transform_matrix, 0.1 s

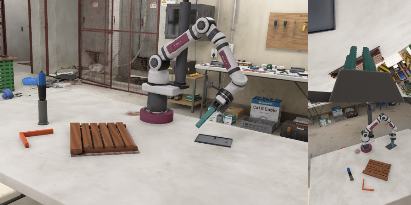R 183 323 85, 59 -39 -71, 81 37 46, 11. Camera 1323 849 468, -81 -53 -24, -56 83 5
matrix: -0.084 0.807 0.585 0.183 0.842 0.372 -0.392 0.323 -0.533 0.460 -0.710 0.085; gripper: 0.011

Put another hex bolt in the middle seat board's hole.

matrix: -0.265 0.745 0.612 0.155 0.734 0.567 -0.373 0.334 -0.625 0.351 -0.697 0.077
